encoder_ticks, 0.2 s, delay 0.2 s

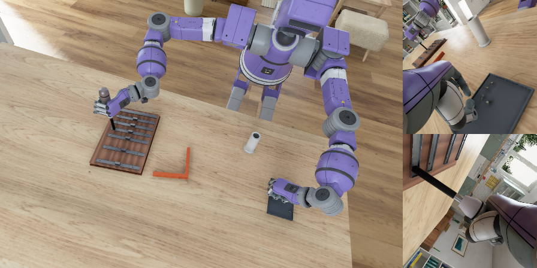R joints 74 83 -54 103 -8 -64 12, 541 -614 153, 13 -99 -9, 99 13 -5, 0, tips 36 64 102, 20 37 69, 6 36 68, -9 33 63. L joints 117 17 -91 29 128 -94 -107, 611 126 26, -3 -5 -100, 46 89 -6, 1, tips 18 -35 107, 18 -59 108, 6 -44 74, -10 -41 65. Torso joints 289. Base. Camera 1077 -156 902, -59 -5 -81, -26 96 13
2893,2997,1431,3220,1954,1323,2189,0,36,64,102,20,37,69,6,36,68,-9,33,63,3383,2236,1012,2375,3504,983,834,1,18,-35,107,18,-59,108,6,-44,74,-10,-41,65,289,0,0,2048

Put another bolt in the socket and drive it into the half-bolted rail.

2890,3000,1429,3218,1950,1342,2183,0,35,66,101,21,46,56,5,43,58,-10,42,55,3383,2235,1012,2374,3504,983,834,1,18,-35,107,18,-59,108,6,-44,73,-10,-41,66,289,0,0,2048
